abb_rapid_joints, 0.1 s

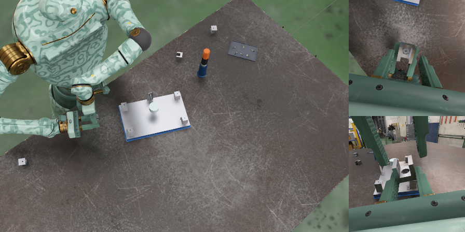R joints 8 58 -33 128 142 -12 78, 411 -116 168, 51 86 -3, 85 -50 17, 31. L joints 119 -8 -102 94 123 -91 8, 405 -116 213, 20 -1 -98, 85 -49 17, 48. Torso joints 274. Base. Camera 1123 -407 1795, -29 32 -90, 66 75 6
T_ROB_R: MoveAbsJ [7.9,57.7,-32.5,128.4,141.8,-12.1,77.7], vmax, fine, tool0;
T_ROB_R: g_MoveTo 30.7;
T_ROB_L: MoveAbsJ [118.8,-8.4,-101.7,93.8,123.5,-91.4,8.2], vmax, fine, tool0;
T_ROB_L: g_MoveTo 47.5;
Set_torso [273.5];
Set_base [0.0,0.0,0.0];

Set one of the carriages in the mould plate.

T_ROB_R: MoveAbsJ [7.9,57.7,-32.5,128.4,141.8,-12.2,77.7], vmax, fine, tool0;
T_ROB_R: g_MoveTo 0.3;
T_ROB_L: MoveAbsJ [117.4,-8.5,-102.7,94.1,121.0,-90.2,8.5], vmax, fine, tool0;
